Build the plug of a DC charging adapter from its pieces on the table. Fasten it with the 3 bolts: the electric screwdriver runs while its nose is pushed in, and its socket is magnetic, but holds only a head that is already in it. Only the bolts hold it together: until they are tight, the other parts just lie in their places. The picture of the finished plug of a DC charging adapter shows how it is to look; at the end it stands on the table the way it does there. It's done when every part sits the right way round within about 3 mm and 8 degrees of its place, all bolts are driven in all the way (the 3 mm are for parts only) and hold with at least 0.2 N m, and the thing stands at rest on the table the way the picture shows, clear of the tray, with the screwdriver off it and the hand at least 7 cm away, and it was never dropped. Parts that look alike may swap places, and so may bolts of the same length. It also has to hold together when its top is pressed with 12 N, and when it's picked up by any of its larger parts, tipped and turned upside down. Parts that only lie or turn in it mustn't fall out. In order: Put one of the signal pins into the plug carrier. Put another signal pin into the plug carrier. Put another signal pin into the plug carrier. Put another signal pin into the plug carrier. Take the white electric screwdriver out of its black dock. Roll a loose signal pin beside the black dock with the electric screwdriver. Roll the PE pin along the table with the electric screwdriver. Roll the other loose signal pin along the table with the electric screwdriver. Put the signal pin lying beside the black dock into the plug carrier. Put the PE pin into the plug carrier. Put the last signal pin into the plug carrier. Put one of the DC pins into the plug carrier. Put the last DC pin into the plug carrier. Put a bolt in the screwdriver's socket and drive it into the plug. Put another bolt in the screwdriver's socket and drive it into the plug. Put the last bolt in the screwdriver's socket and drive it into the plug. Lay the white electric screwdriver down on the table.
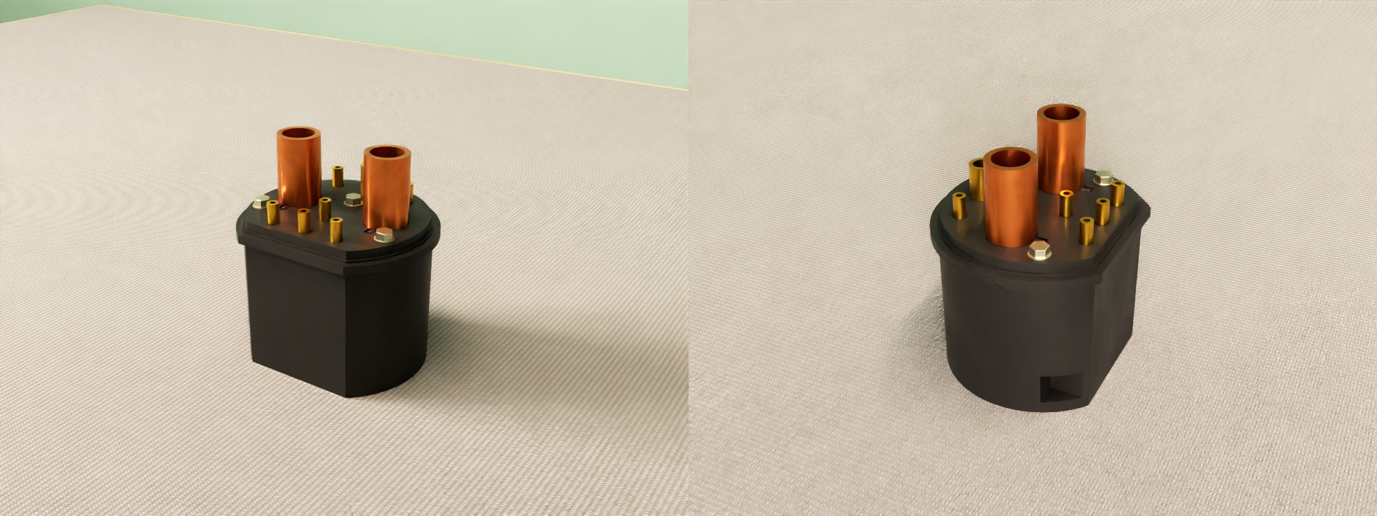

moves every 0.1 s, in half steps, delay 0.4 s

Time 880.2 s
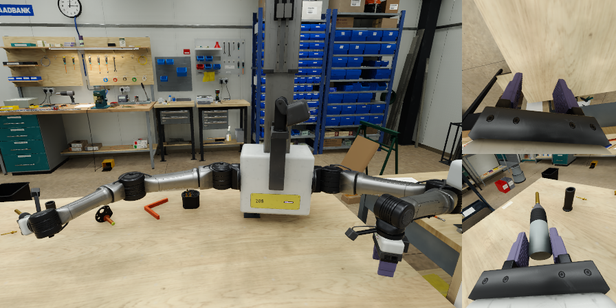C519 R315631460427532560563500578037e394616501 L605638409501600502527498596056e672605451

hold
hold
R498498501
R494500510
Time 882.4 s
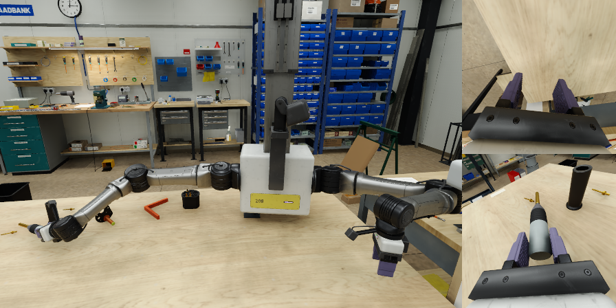C519 R305657483417533544547500588037e391618527 L605638408501600502527498596056e672605452

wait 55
R493498499
R481500499
R473506497
R468512495
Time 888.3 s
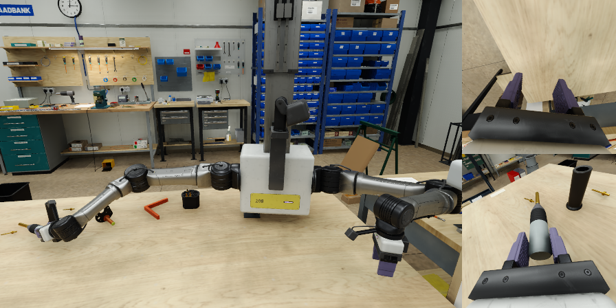C519 R305656483417533545547500588037e391618526 L605638409501600502527498596056e672605452

R475516496
R487518498
R498516497
R500510496
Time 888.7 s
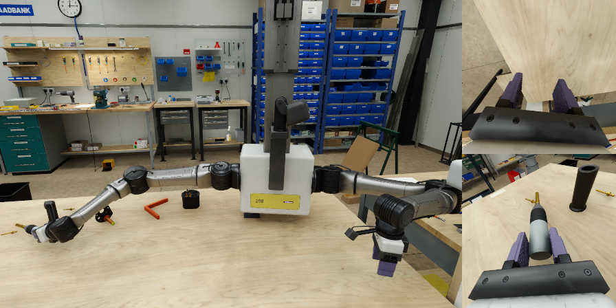C519 R301658483417533545547500588037e391619524 L605638409501600502527498596056e672605452

R501504493
R501500493
R501498493
R501498493
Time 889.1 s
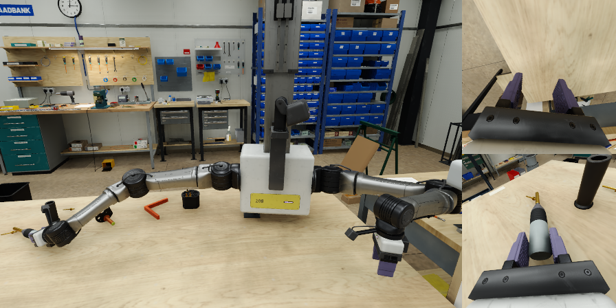C519 R299662482417533545547500588037e391621519 L605638409501600502527498596056e672605451

R501496493
R498496492
R498498492
R500498491
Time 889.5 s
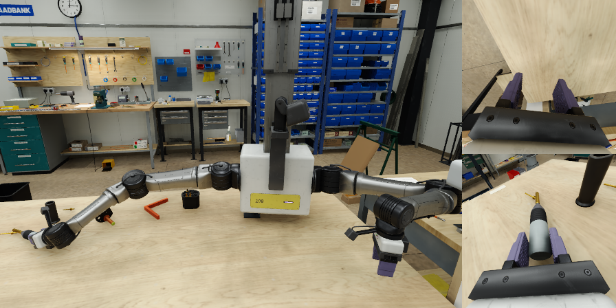C519 R299662481417533545547500588037e391622518 L605638409501600502527498596056e672605451

R500496491
R498496492
R498498492
R501498493
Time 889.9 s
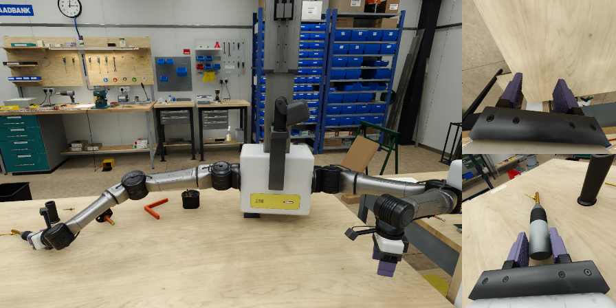C519 R299662479417533545547500588037e391622516 L605638409501600502527498596056e672605452

R501498493
R501498493
R500498491
R499498489
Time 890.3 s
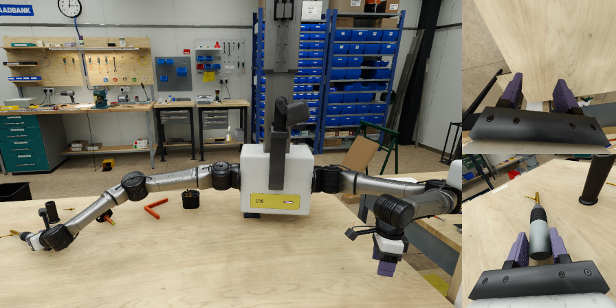C519 R299662477417532545547500588037e392622514 L605638409501600502527498596056e672605451

R499498487
R501498486
R502498487
R500498488
